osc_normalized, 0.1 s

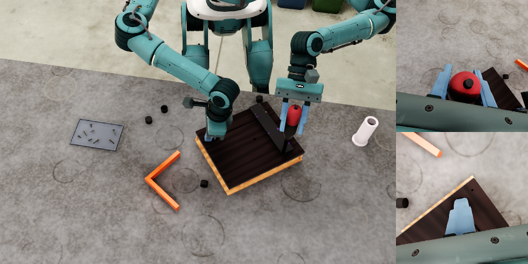R 530 -142 821, -1 -17 -99, -100 6 0, 0. L 627 51 987, 72 -21 -66, -32 -95 -5, 34. Base. Camera 1154 -239 1830, -54 6 -84, 10 100 0

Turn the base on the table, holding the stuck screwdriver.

[0.000, 0.000, 0.000, 0.000, 0.000, 0.000, 1.00, 0.000, 0.000, 0.000, 0.000, 0.000, 0.000, 0.83, 0.000, 0.000, 0.000]
